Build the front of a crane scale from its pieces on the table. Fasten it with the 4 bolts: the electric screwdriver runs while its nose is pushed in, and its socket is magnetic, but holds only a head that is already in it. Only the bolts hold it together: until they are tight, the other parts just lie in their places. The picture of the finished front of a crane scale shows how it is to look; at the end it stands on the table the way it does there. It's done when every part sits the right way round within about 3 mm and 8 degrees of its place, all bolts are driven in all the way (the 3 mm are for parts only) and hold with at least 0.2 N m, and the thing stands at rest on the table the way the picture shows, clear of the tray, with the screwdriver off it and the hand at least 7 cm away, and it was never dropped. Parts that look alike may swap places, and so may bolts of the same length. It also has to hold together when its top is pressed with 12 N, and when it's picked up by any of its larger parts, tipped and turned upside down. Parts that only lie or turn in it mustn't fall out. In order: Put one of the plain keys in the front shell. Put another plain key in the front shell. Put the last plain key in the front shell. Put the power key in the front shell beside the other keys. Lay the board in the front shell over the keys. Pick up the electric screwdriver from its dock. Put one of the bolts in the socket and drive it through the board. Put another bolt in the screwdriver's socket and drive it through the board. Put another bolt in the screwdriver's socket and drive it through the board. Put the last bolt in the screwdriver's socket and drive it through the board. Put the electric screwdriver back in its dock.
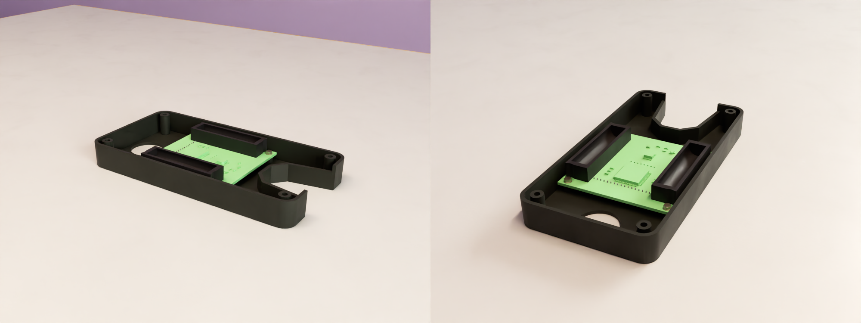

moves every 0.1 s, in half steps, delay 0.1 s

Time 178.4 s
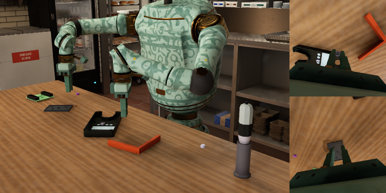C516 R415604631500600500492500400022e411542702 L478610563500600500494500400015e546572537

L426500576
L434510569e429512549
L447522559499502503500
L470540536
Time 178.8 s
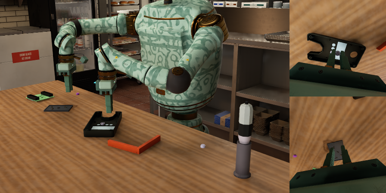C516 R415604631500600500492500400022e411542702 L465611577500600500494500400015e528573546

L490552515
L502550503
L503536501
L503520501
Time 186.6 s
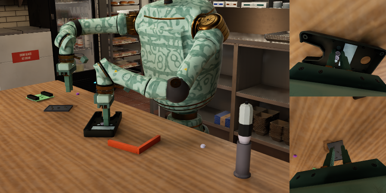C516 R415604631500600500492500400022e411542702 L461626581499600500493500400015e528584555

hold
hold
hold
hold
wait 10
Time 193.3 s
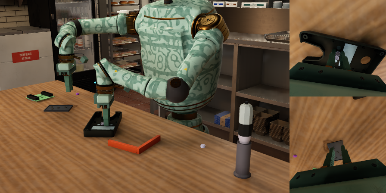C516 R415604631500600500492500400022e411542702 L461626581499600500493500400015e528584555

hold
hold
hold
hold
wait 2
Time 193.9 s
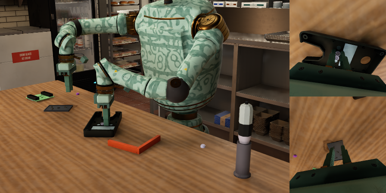C516 R415604631500600500492500400022e411542702 L461626581499600500493500400015e528584555

hold
hold
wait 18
L502502499500500500514
L502502499500500500507
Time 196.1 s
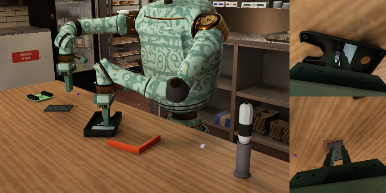C516 R415604631500600500492500400022e411542702 L461626581499600500493500400015e528584555

L501502502
R508494493497498495500 L501492502
R518490480492494486504 L501476502
R538484461484490477500 L500454500
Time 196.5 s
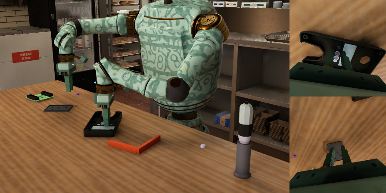C516 R416604630503600498493499400024e411542702 L461625581499600500493500400022e528584555

R554478442476488468500 L500434500
R563472430472484461500 L521432488500498496500
R569468424469482456500 L552440469501494490504e521446448
R573466419468482454500 L577462454502492485500
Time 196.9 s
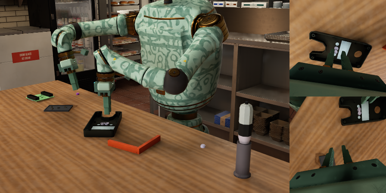C516 R426600619524596486500485401026e411546699 L462613580500600500493500400022e526575549

R574464417468482454500 L588482445503490482500
R574464417468482454500 L593494445502488480500e566472451
R575464418468482454504 L594498447503488477500
R574462421468482454500 L597500445503490477500
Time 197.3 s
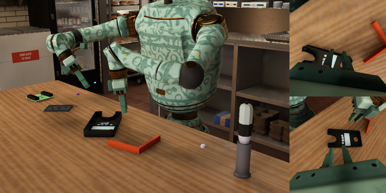C516 R443592599560574470504460409028e413554689 L482608568513599502501501400026e538567537

R572460425467482452500 L597498440502488480503
R569462429468484454500 L596498438502488480500
R566468431470484457500 L593500441502490480500
R552474443475488466500 L593498441502490480497
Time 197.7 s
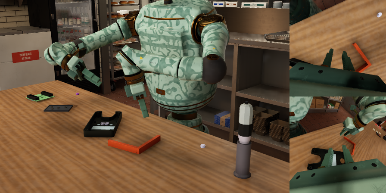C516 R457584584584543466499440420030e418564676 L502608556526596505510502401029e554561530

R537482460483492475503 L594496439503488477500
R522488478489496486500 L595494441503488477500
R508496490496498493495 L594490442502488480500e569458494
R502498499499500498500 L594492442502490480500
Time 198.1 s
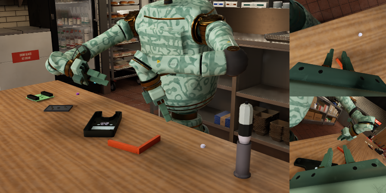C516 R464580576591525468493432427033e424570665 L522607543539592510518502402026e570554527

L596498438502490480500e562466503
L594506439502490480505
L589510443500490481500
L568528458501492486500
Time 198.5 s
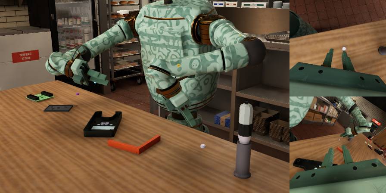C516 R464580576591525468493432427028e425570665 L541608531550585515526501403031e583547527

L540552477499494491497
L518560492500498496500
L505550497
L500532500
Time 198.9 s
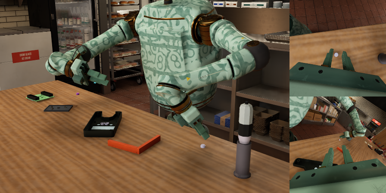C516 R464580576591525468493432427028e425570665 L549618526555582517530500405028e587550529

hold
hold
hold
hold
R500498500
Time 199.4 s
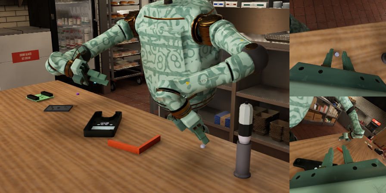C516 R464580576591525468493432427028e425570665 L549621526554582517529500404028e587552529

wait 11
L503504501
L504512502
L504518502
L504518502
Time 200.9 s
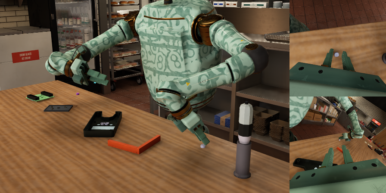C516 R464580576591525468493432427028e425570665 L549622526554582517529500404028e587553529

L501512502
L501506502
hold
hold
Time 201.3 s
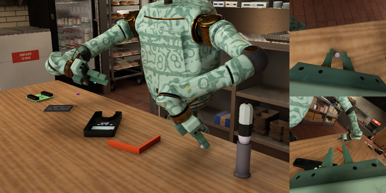C516 R464580576591525468493432427028e425570665 L549625526555582517529500404028e586554529

hold
hold
L500498500500500500472
hold
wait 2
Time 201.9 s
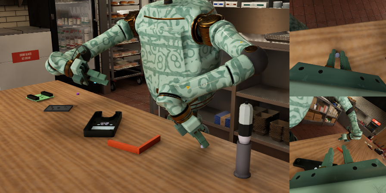C516 R464580576591525468493432427028e425570665 L549625526554582517529500404015e586554529

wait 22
L501494502
L499478503
L498454504
L493428504501500502500
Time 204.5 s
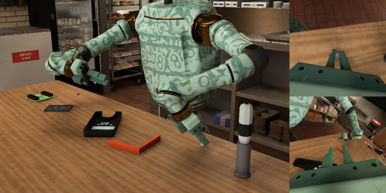C516 R464580576591525468493432427028e425570665 L549622527554582517529500404015e587553529

L477420504504500511500
L444434508513498525500
L414454512519496540500
L395470518522496550500
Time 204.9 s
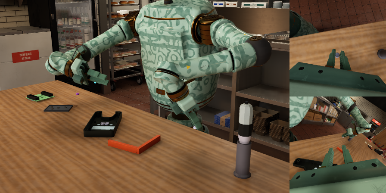C516 R464580576591525468493432427028e425570665 L541607528543588522529509405015e588547528

L389478524523496554500
L387482532525496557500
L388480538527496561500
L397476542527496561500
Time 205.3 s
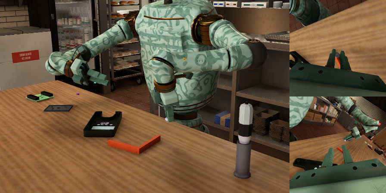C516 R464580576591525468493432427028e425570665 L517602533507592539523536410015e585549528

L407474548527496561500
L417474556525496562500
L424472564525494562500
L431466569527494561500
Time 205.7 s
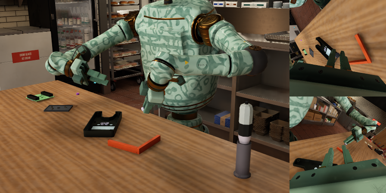C516 R464580576591525468493432427028e425570665 L498597544468578554504558419015e586554529

L438464572527496561500
L443466576527496561500
L447466580528496560500
L452464580525496555500
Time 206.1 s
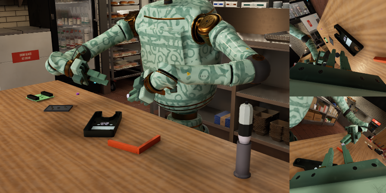C516 R464580576591525468493432427028e425570665 L486591558442550565481568430015e590562532

L453466570520494546500
L452474552513496530500
L455482534505498513500
L460486519
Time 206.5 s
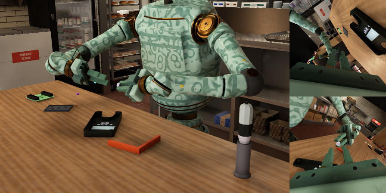C516 R464580576591525468493432427028e425570665 L476584572430520568460568439015e587574537

L470490513
L485494506
hold
hold
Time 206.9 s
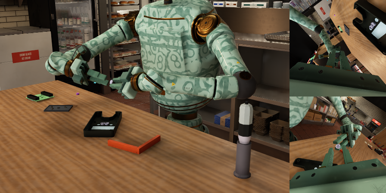C516 R464580576591525468493432427028e425570665 L469582575429518568460568439015e581576537

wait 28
R504500500
R511500496
R518500492497498499500
R523502491
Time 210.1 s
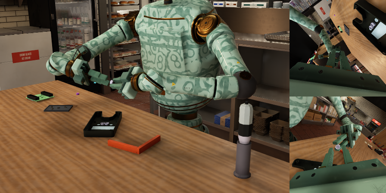C516 R465580575591525468493432427028e425570665 L469582575429518568460568439015e581576537

R520502495500500500500
hold
R503500501
hold
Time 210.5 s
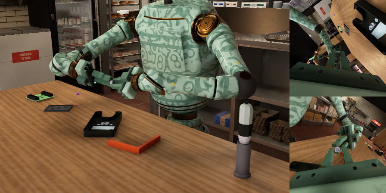C516 R469581574592525468493431428028e426571663 L470582575429518568460568439015e581576537

hold
hold
R501498502500500500472
hold
hold
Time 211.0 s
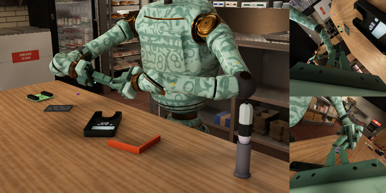C516 R469581574592525468493431427015e426571663 L469582574429518568460568439015e581576537

hold
R500498500
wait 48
L501500502500500500515
hold
hold
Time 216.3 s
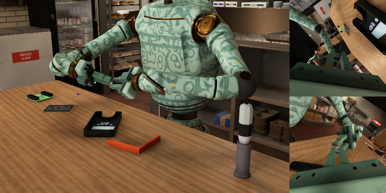C516 R469581574592525468493431428015e426571663 L470582575429518568460568439030e581576537

hold
R493498504 L510502497
R479494508 L527506491
R474502511507504512500 L546510484499500498500
R482522513520512530500 L564514478494500494500
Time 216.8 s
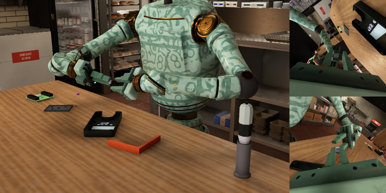C516 R467581574592525468493431428015e425570664 L471583574429518568460568439030e584576537

R494540513530518543500 L579516472484502484500
R501550509533520548500 L595514465471502471500
R504552507535520551500 L601514459463500461500
R507552508536520553500 L599516460462500460500
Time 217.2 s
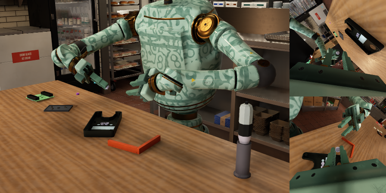C516 R464588577577554466501446416015e421564667 L488586568432534565467565431030e598564536

R505550509536522553500 L585514466467500464500
R502546511534522554500 L562508475475502473500
R500544512536520553500 L537504485485502483500
R500542512536520553500 L517502493493500492500
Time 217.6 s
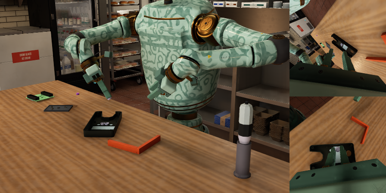C516 R465599579545586475503470405015e420552661 L506589561444564553483553417030e608546537

R503546512534520550500
R505554513531518544500e547480430
R503560510522514533500 L501498502
R502562503510508517500
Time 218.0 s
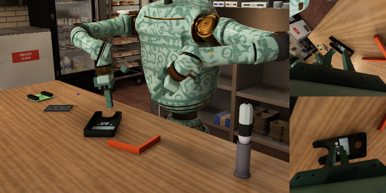C516 R466609581509599495495496400015e428544647 L508589559446567551484551416030e609545537

R501554502503502505500
R499542503
R501526502
hold
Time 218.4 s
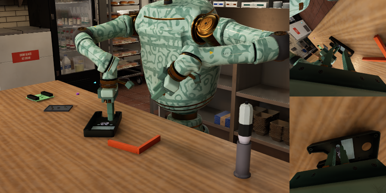C516 R466621582501600500492500400015e432548643 L508589560446567551484551416030e609545537

hold
hold
hold
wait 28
R501502502504500500500
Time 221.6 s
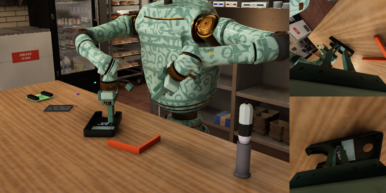C516 R466622582501600500492500400015e432549643 L508589560446567551484551416030e609545537

R503504501512500500500
R503506501516500500500
R503506501518500499500
R501504502515500498500
